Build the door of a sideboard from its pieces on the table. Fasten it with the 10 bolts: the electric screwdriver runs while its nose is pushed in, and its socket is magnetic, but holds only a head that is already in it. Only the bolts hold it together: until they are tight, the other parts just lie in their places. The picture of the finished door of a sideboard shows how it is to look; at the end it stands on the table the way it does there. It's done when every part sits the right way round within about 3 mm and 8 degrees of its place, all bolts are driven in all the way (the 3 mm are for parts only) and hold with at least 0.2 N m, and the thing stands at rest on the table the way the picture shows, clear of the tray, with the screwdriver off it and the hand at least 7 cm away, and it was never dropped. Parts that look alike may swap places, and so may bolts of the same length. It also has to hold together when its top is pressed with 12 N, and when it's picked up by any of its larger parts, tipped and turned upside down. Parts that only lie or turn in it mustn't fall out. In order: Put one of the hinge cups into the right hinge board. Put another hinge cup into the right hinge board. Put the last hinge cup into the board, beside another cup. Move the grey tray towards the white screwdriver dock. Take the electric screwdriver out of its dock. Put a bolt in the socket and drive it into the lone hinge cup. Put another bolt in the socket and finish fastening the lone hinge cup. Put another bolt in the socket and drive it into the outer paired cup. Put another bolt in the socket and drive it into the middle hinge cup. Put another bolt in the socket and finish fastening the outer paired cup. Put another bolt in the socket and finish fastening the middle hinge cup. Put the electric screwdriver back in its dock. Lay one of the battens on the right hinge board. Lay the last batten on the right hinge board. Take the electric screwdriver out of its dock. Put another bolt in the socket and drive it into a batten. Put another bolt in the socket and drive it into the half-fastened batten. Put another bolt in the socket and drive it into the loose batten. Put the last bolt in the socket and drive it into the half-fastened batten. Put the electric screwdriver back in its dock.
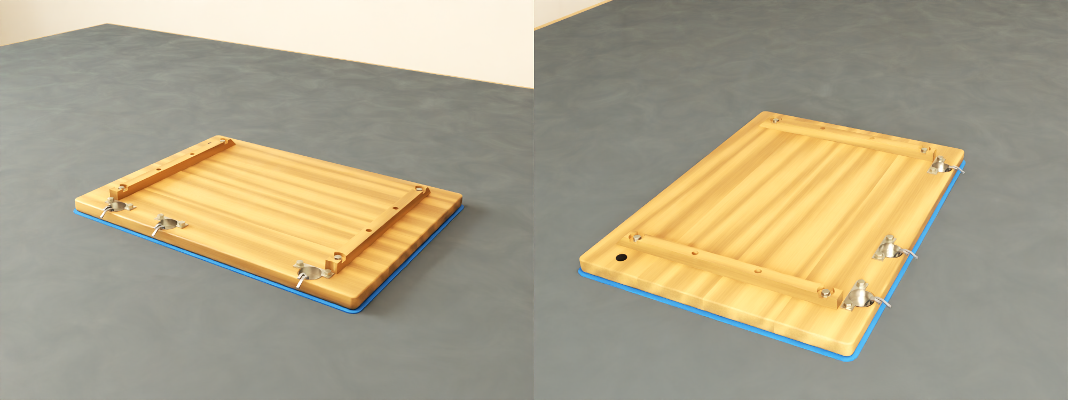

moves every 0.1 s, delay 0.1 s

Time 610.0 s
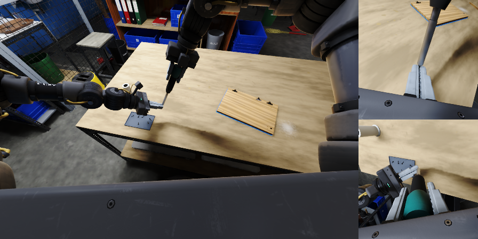C557 R492583354463592489592538507035e573513328 L477620349580554525530500405002e373550307

L501498500
R499499500
R499499500501496501500
R500500500505487502500
R500501500509479503500
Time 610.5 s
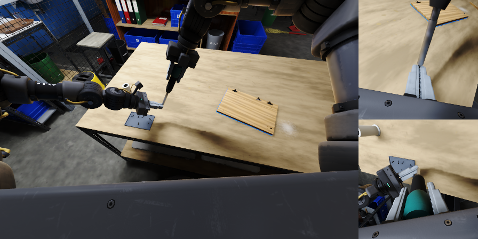C557 R492583354463592488592538509035e572513328 L477620349580554525530500405002e373550307

R500500499510475504500
R500500498511475503500
R499499499511475503500e498491496
R499500500510475503500
R500500500510475504500
